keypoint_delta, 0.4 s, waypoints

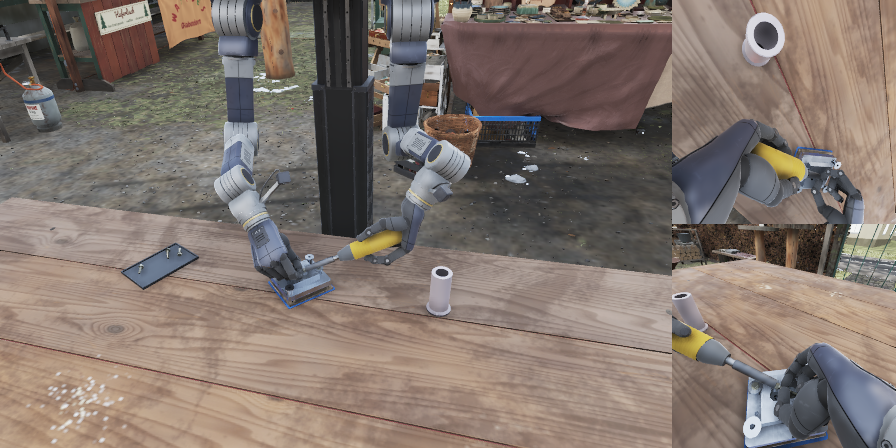R -98 626 791, 54 84 5, 9 0 -100, 0, tips 18 40 106, 19 54 108, 7 45 63, -10 43 56, -22 42 51. L 42 567 802, -96 28 -7, -29 -93 23, 28, tips 17 -25 125, 23 -67 124, 6 -68 124, -10 -43 56, -22 -42 51. Base. Camera 662, -2 54 84, 100 4 0

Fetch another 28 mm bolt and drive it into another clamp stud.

R500500500499499504500499495t501507496i501495497m500500501r500500500l500500500 L495500500504514498496486505t502471491i498519493m500512495r500501500l500500500
